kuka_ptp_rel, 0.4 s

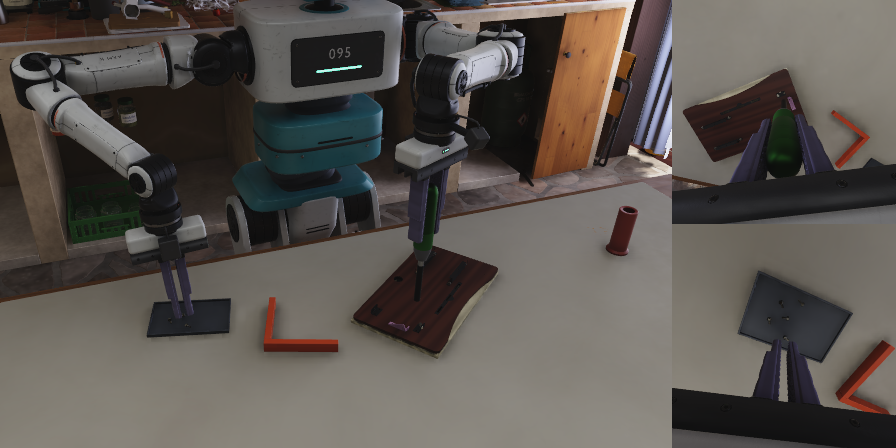R joints 6 91 -27 122 -102 63 -142, 349 -398 48, 13 5 -99, 6 100 6, 9. L joints 98 1 -87 59 -84 97 78, 530 -18 229, 0 0 -100, 34 -94 0, 32. Torso joints 339. Base. Camera 1269 -531 774, -77 37 -52, 42 91 2

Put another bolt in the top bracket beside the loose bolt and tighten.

R: PTP_REL {A1 -2.50, A2 4.21, A3 -3.80, A4 0.97, A5 -3.79, A6 -6.28, A7 -2.22}
R: GRIP(9.6)
L: PTP_REL {A1 0.01, A2 0.04, A3 0.01, A4 0.09, A5 0.00, A6 0.00, A7 0.05}
L: GRIP(0.3)
